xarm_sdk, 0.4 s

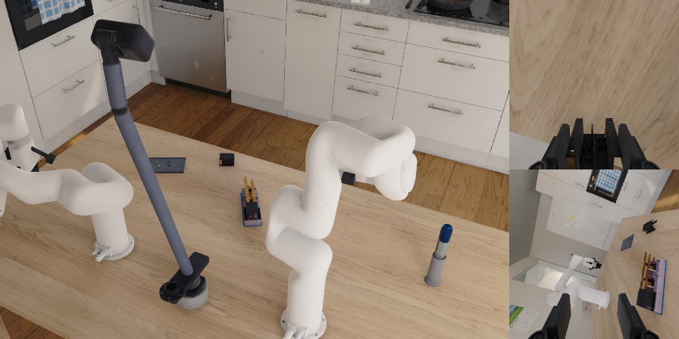R 461 -208 264, -2 100 -3, 35 -2 -94, 54. L 136 744 88, 1 0 -100, -92 -38 -1, 54. Camera -847 -647 1240, 71 37 -60, 46 -89 0
right.set_servo_cartesian([461.4, -207.9, 263.6, -92.1, -20.2, 1.9])
right.set_gripper_position(512)
left.set_servo_cartesian([136.5, 743.8, 88.2, -179.5, -0.2, -67.6])
left.set_gripper_position(514)

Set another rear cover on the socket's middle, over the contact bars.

right.set_servo_cartesian([441.2, -125.8, 254.0, -98.5, -33.0, 7.8])
left.set_servo_cartesian([155.4, 700.0, 124.9, -182.1, -1.6, -52.9])
left.set_gripper_position(425)
